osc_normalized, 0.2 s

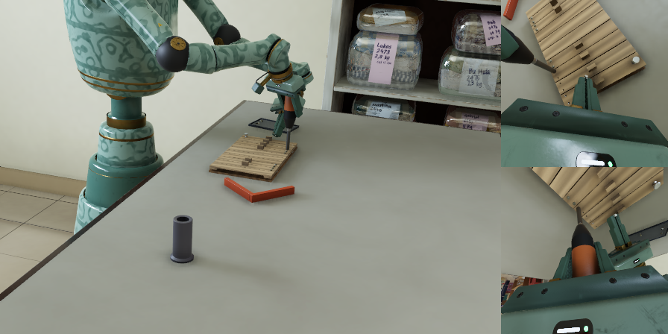R 549 -37 141, 23 40 -89, -87 49 -1, 37. L 495 25 48, -14 -64 -76, -71 59 -37, 2. Base. Camera 902 -1881 643, -23 91 -34, 96 27 6

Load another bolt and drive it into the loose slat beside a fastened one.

[-0.002, -0.003, -0.005, 0.000, 0.000, 0.000, 1.00, 0.004, -0.008, -0.056, 0.000, 0.000, 0.000, 1.00, 0.000, 0.000, 0.000]
